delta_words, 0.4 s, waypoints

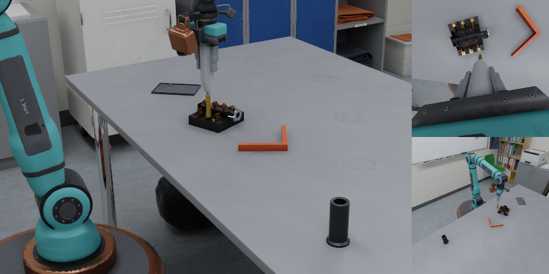R -16 563 1796, 0 100 0, 76 0 -65, 38. Base. Camera 764, -1 40 92, 100 3 0

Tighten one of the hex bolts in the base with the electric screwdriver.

R right 2 down 6 away 6 tipaway 0 close 10 B500500500
